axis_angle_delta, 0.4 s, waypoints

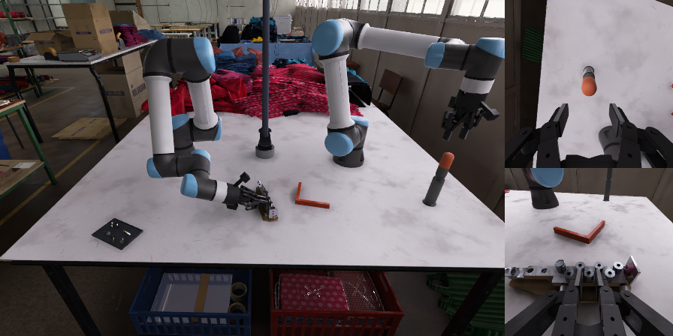R 454 -22 47, -24 88 -41, 96 27 0, 19. L 394 647 295, 0 0 -100, 26 -97 0, 60. Camera 1267 -17 686, -85 -3 -52, -3 100 -1

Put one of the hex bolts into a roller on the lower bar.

right position: 0.1 -0.1 0.3; rotation: -1.00 0.01 -0.01 0.2; gripper: 1.8
